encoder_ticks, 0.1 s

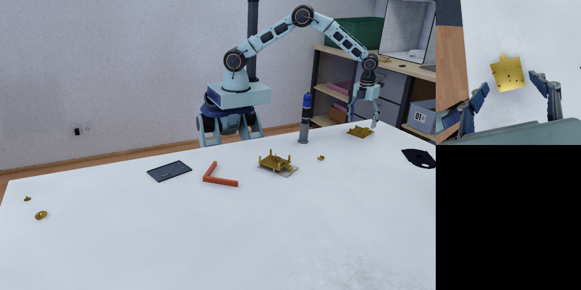R joints -52 51 -3 76 8 51 118, 407 480 60, -2 7 -100, 95 30 0, 104. Torso joints 305. Base. Camera 1585 -678 663, -85 31 -43, 35 94 -1
1452,2623,2010,2916,2133,2631,3391,104,305,0,0,2048

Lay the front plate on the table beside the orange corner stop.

1453,2634,2012,2919,2136,2615,3389,104,305,0,0,2048
